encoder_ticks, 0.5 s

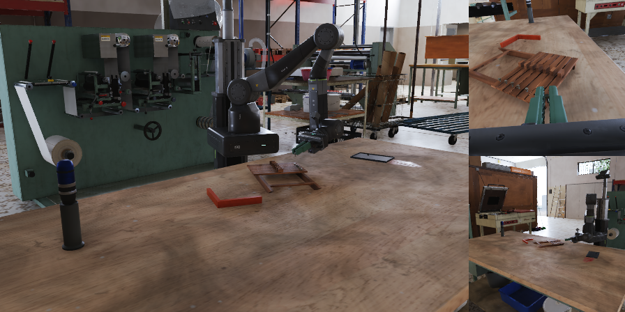R joints -45 66 110 -68 76 -4, 453 75 64, 39 -88 -26, -91 -41 0, 6. Torso joints 439. Base. Camera 1902 -624 420, -93 29 -23, 30 95 -1
1535,2797,3303,1275,2912,2006,6,439,0,0,2048

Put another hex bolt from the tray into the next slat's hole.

1544,2813,3301,1266,2907,2018,0,439,0,0,2048
